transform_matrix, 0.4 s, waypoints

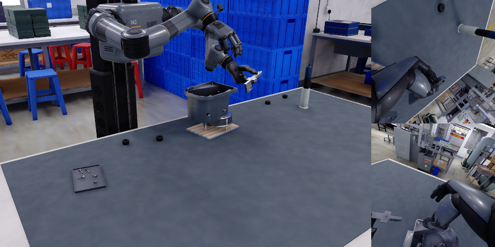R 537 72 346, 17 29 -94, 93 -37 5, 60, tips 17 9 123, 27 84 125, 6 85 125, -13 41 67. L 554 271 210, 99 -10 12, -13 -17 98, 5, tips 17 -37 123, 25 -58 124, 6 -59 124, -14 -43 56. Base. Camera 1235 -1138 613, -56 73 -39, 79 61 0
right matrix: 0.331 0.929 0.167 0.537 0.885 -0.367 0.288 0.072 0.329 0.052 -0.943 0.346; gripper: 0.060; thumb: 0.017 0.009 0.123; index: 0.027 0.084 0.125; middle: 0.006 0.085 0.125; ring: -0.013 0.041 0.067
left matrix: 0.080 -0.134 0.988 0.554 0.980 -0.172 -0.103 0.271 0.183 0.976 0.118 0.210; gripper: 0.005; thumb: 0.017 -0.037 0.123; index: 0.025 -0.058 0.124; middle: 0.006 -0.059 0.124; ring: -0.014 -0.043 0.056
base: 0.000 0.000 0.000

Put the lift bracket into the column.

right matrix: 0.337 0.848 0.409 0.539 0.803 -0.485 0.345 0.162 0.491 0.212 -0.845 0.309; thumb: 0.017 0.008 0.123; ring: -0.013 0.041 0.066
left matrix: 0.257 -0.296 0.920 0.566 0.894 -0.288 -0.342 0.261 0.366 0.911 0.191 0.235; gripper: 0.000; thumb: 0.024 -0.074 0.103; index: 0.023 -0.038 0.114; middle: 0.006 -0.041 0.114; ring: -0.013 -0.043 0.056
